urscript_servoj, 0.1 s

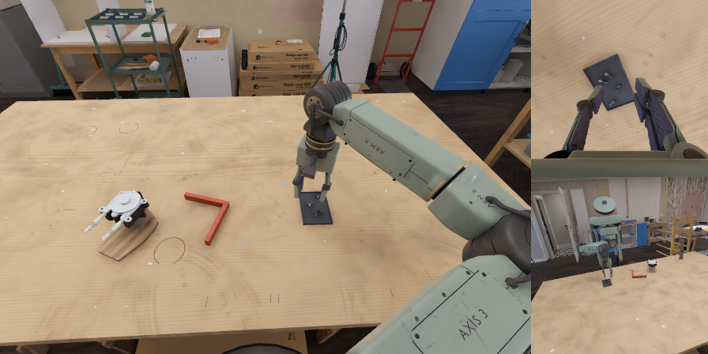R joints 69 93 -81 105 -84 98 -119, 696 -137 74, 0 1 -100, 41 91 1, 50. Torso joints 582. Base. Camera 239 -3 556, 73 -3 -68, -4 -100 0
servoj([1.2010, 1.6307, -1.4151, 1.8240, -1.4667, 1.7065, -2.0784])
rq_move(150)
set_torso([0.582])
set_base([0.000, 0.000, 0.0000])

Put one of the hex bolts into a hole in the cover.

servoj([1.2270, 1.6204, -1.4346, 1.7943, -1.4898, 1.6994, -2.1377])
